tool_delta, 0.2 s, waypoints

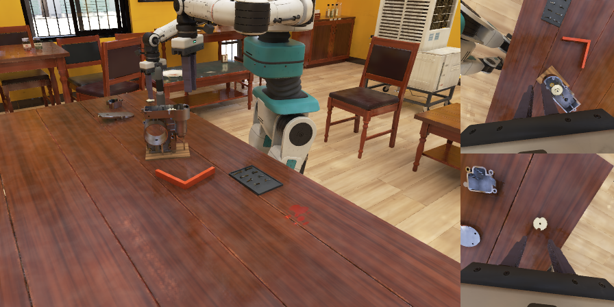R -358 507 1667, 0 100 0, 58 0 81, 56. L -134 330 1176, 1 100 0, -40 1 -91, 21. Base. Camera 553, 0 44 90, 100 -1 0

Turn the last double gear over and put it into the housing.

R505500502500500502500 L500500500500500500500 B500500500
